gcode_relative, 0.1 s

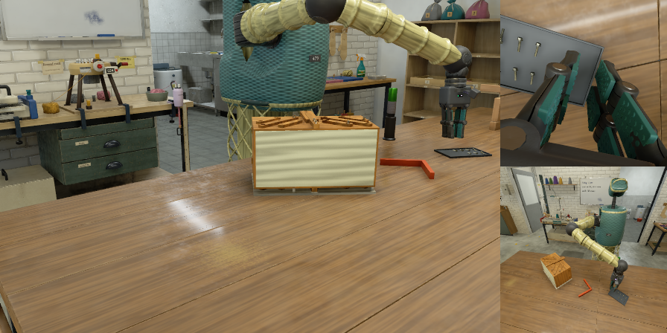R 763 100 78, 11 -6 -99, -42 -91 0, 20. Base. Camera 1552 -1230 387, -79 54 -29, 56 83 -1

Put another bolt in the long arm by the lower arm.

G91 G1 X3.3 Y11.5 Z-8.8 A0.6 B1.5 C0.0 S20.4
